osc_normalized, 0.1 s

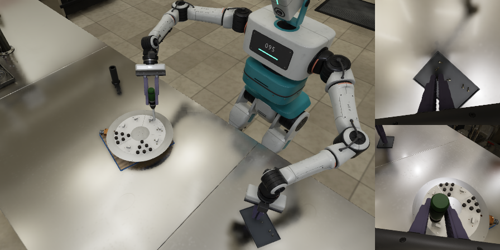R 589 -238 180, 42 57 -71, 80 -60 0, 30. L 553 377 27, 0 0 -100, -50 87 0, 6. Base. Camera 1029 515 1025, -43 -49 -76, -77 64 1

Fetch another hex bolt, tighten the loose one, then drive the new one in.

[0.000, 0.000, 0.000, 0.000, 0.000, 0.000, 0.99, 0.001, 0.000, -0.006, 0.000, 0.000, 0.060, 1.00, 0.000, 0.000, 0.000]
